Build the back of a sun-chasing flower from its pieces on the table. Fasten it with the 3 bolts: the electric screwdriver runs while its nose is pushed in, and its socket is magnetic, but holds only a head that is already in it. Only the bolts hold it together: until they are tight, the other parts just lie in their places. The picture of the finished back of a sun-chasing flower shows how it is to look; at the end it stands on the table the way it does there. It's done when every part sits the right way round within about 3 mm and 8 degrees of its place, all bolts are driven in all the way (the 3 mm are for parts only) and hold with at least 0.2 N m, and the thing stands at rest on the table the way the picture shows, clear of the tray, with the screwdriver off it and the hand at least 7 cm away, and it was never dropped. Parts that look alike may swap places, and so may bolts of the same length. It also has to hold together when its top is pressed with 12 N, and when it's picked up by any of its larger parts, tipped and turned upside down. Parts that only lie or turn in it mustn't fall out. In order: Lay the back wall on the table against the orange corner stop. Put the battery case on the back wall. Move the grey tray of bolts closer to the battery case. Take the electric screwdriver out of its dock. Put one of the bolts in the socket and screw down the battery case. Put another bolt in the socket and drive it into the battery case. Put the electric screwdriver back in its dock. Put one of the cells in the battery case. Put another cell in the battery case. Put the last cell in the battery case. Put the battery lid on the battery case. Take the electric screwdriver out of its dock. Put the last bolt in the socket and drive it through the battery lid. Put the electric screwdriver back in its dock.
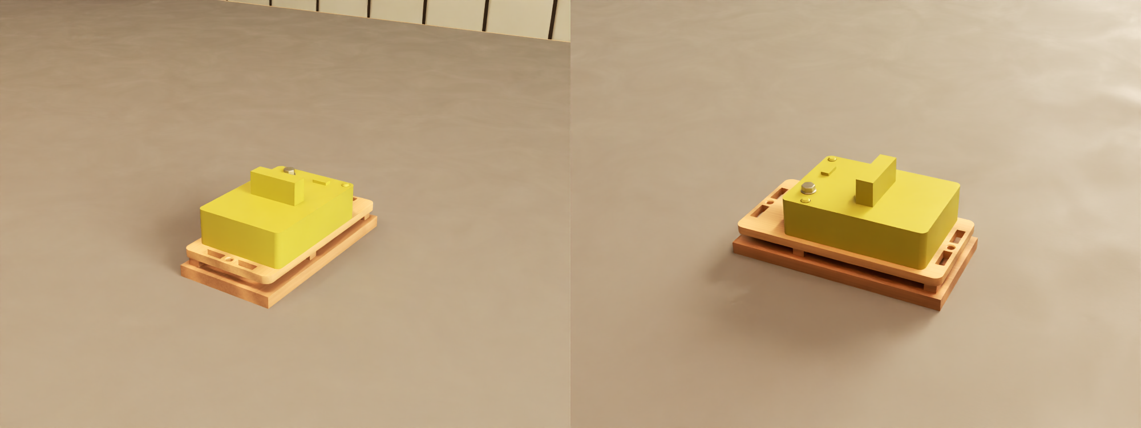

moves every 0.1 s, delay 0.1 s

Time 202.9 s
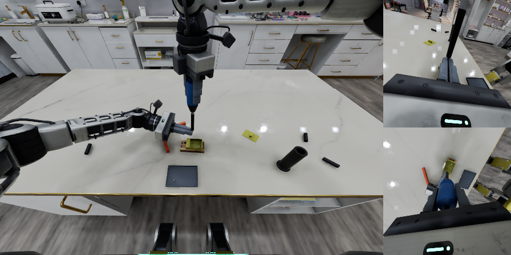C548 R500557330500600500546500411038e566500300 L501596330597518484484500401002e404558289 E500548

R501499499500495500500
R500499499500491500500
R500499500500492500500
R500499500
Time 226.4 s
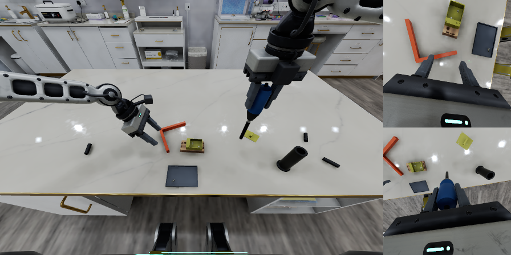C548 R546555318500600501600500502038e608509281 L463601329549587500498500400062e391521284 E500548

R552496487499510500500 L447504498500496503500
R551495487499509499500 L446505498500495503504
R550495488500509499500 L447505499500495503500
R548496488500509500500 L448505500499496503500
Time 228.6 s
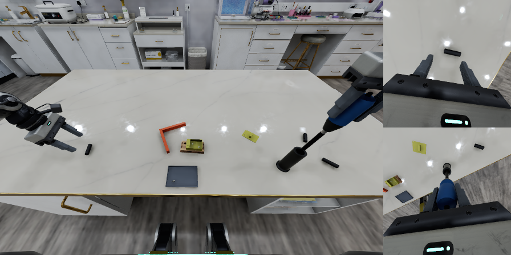C548 R590553306500600500597500474038e628522249 L383609327533594508521501402066e373531256 E500548

R499513498
R500522499
R501527500
R500529500
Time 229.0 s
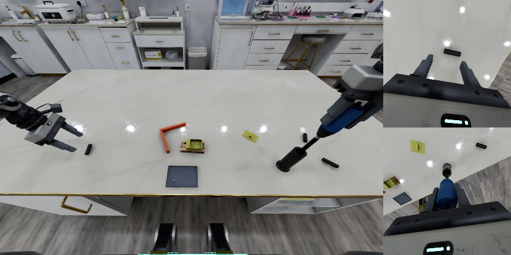C548 R590561306500600500597500474038e628524248 L383609327533594508521501402066e373531256 E500548

R500530500
R499530501
R499527500
R500519500
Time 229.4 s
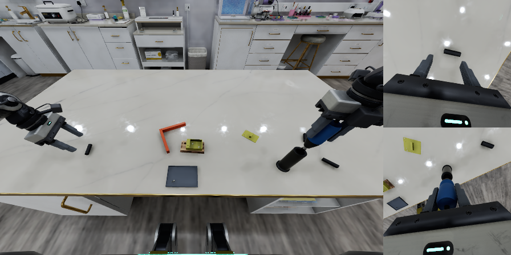C548 R589574306500600500597500474038e629527246 L383609327533594508521501402066e373531256 E500548

R500510500 L500500500
R499503500
hold
hold
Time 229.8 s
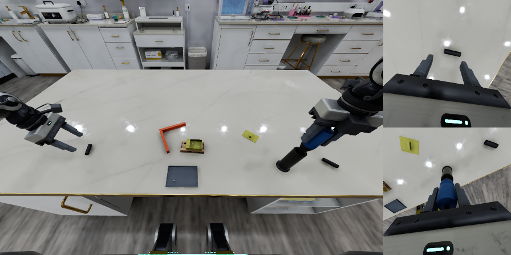C548 R589579306500600500597500474038e629528246 L383609327533594508521501402066e373531256 E500548

hold
R500499500
R500502500
R500504500
R500506500
R500506500
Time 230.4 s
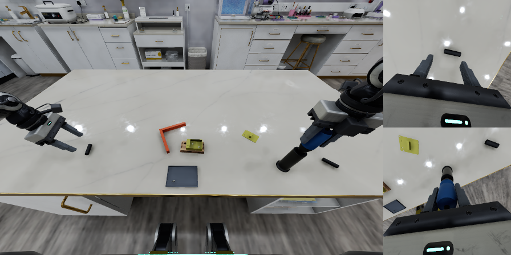C548 R589580306500600500597500474038e629528245 L383609327533594508521501402066e373531256 E500548

R500506500
R500505500
hold
hold
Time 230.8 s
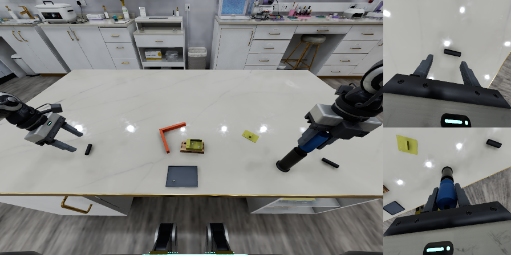C548 R589583306500600500597500474038e629529245 L383609327533594508521501402066e373531256 E500548

hold
hold
R500500500500500500527
hold
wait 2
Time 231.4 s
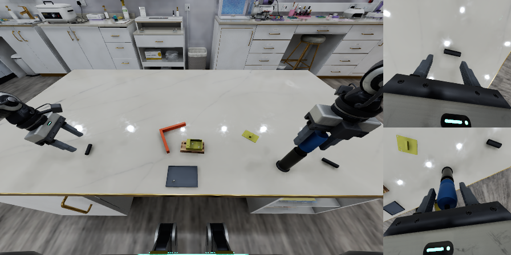C548 R589583306500600500597500474065e629529246 L383609327533594508521501402066e373531256 E500548

hold
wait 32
R500495499
R500488499
R500476501
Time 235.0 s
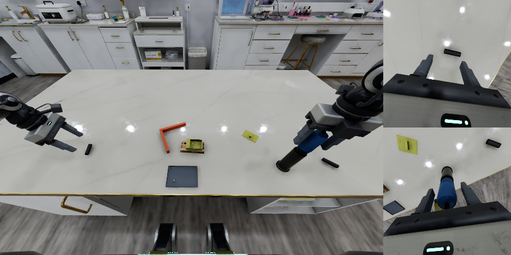C548 R589581306500600500597500474065e629528245 L383609327533594508521501402066e373531256 E500548

R500465502
R500458501
R500457502e498488508
R498469513499505500500 Le500500500
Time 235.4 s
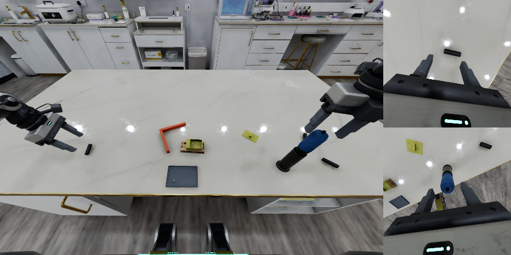C548 R589566306500600501597500474065e629527247 L383609327533594508521501402066e373531256 E500548

R495484527499510500500e491484527
R492501538498514500500
R491511543499517500500
R494520541498518501500
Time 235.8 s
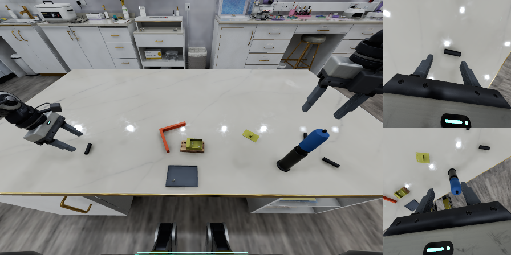C548 R587560319500600498591500459065e625519257 L383608327533594508521501402066e373531256 E500548

R499521537499519501500
R505520529499519501500
R509519521499519501500
R513520516499519501500
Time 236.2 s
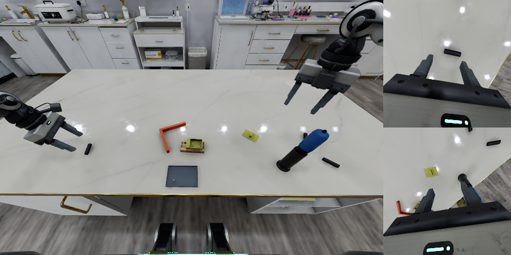C548 R587568333497600496576500436065e620519269 L383608327533594508521501402066e373531256 E500548

R516520513500519501500e498503504
R519521511500519501500 Le500498501
R520520510500518501500
R522521508499518502500
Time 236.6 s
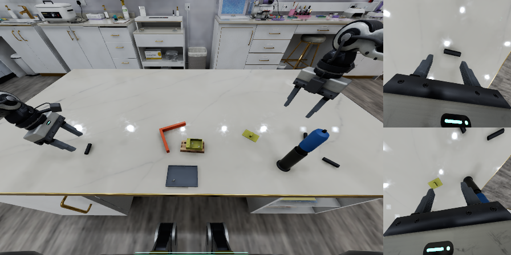C548 R594577338495600496555500417065e618520271 L383609327533594508521501402066e373531256 E500548

R524521506499519502500
R525519505500519501500
R525518504500519501500
R525519503500519502500
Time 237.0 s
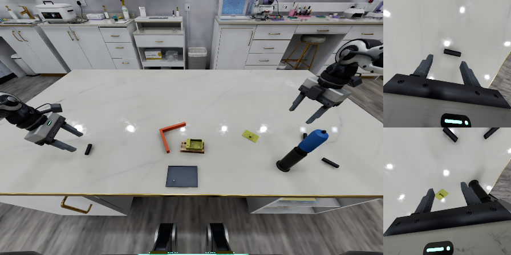C548 R605586341491600497530500405065e619524272 L383609327533594508521501402066e373531256 E500548

R526519502500518502505
R527520501500518501500
R527520502500519501497
R526520502500519502500
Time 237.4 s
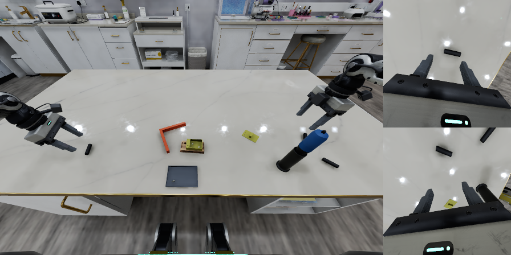C548 R616594342488599500503500400070e619527271 L383609327533594508521501402066e373531256 E500548

R526519502500518502500
R527518501500518502500
R527517501501519501500
R526517500501518501500
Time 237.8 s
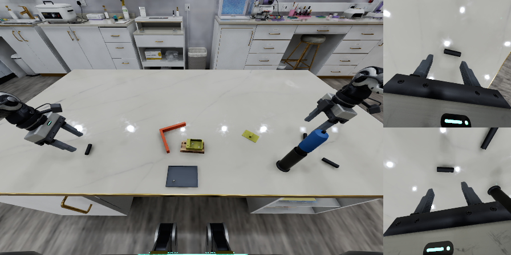C548 R628603342485599503475499403067e619531273 L383609327533594508521501402066e373531256 E500548

R524516500501517501500
R518513501501513501500
R511508502500508500500
R505504501500504500500
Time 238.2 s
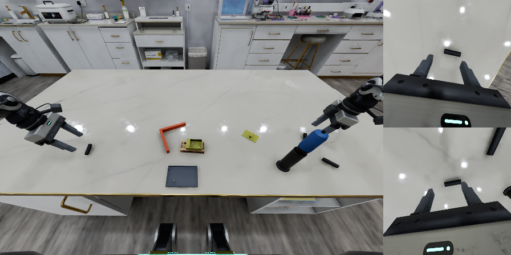C548 R636609343485599508454500411067e617536274 L383609327533594508521501402066e373531256 E500548

hold
hold
hold
hold
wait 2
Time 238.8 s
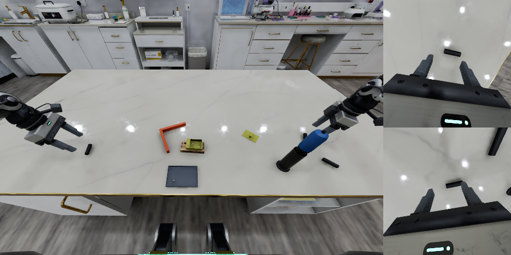C548 R637609343485599508452500412067e617536275 L383609327533594508521501402066e373531256 E500548

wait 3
R499500500
R496502500499500498500
R492505499498500495470
R487508497496500492500
R485509495495501490500
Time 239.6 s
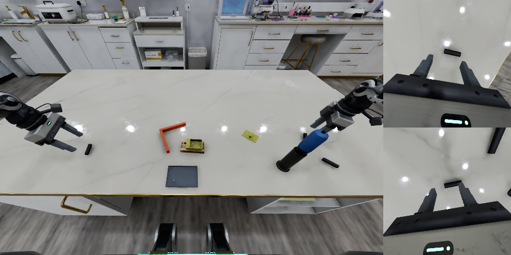C548 R635611342490599506452500412040e617536274 L383609327533594508521501402066e373531256 E500548

R488508496495501492500
R492506498497500495500
R496508499
R499509500
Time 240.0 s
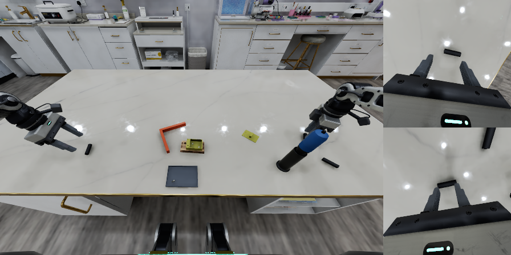C548 R630614341500600500452500412037e617534274 L383609327533594508521501402066e373531256 E500548

R500507500
R500504500
R503501498
R506500497
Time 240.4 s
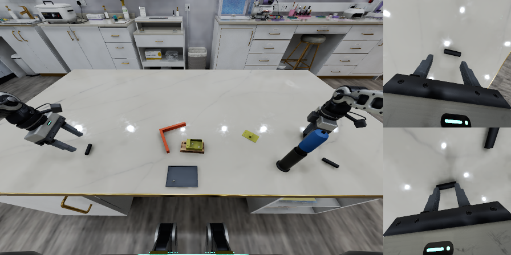C548 R630616341500600500452500412037e617536275 L383609327533594508521501402066e373531256 E500548

hold
hold
hold
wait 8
R503500499
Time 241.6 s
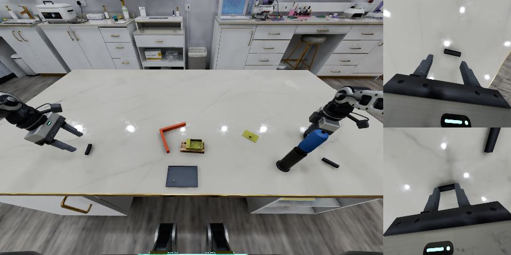C548 R632616340500600500452500412037e617536275 L383609327533594508521501402066e373531256 E500548

R505500498
R504500498
hold
hold
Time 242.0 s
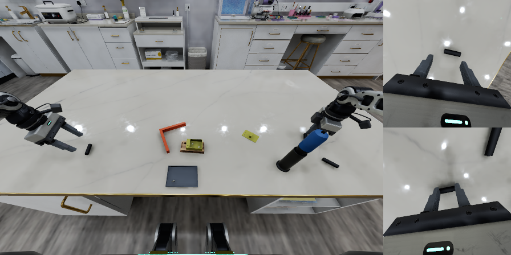C548 R633616340500600500452500412037e617536274 L383609327533594508521501402066e373531256 E500548

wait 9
R501500499
R502501499
hold
hold
hold
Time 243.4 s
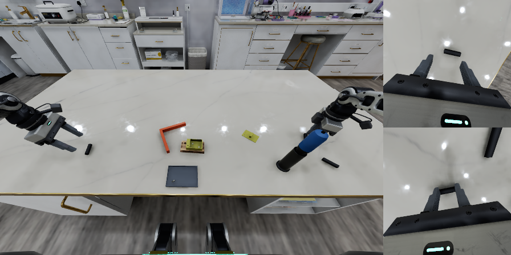C548 R634616339500600500452500412037e617536274 L383609327533594508521501402066e373531256 E500548

R500500500
hold
hold
hold
hold
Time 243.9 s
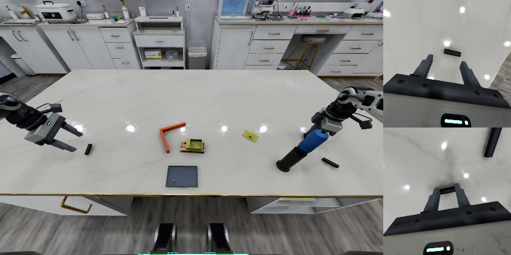C548 R633616339500600500452500412037e617536274 L383609327533594508521501402066e373531256 E500548

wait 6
R500499500
R500498500
R500497500
R500495500
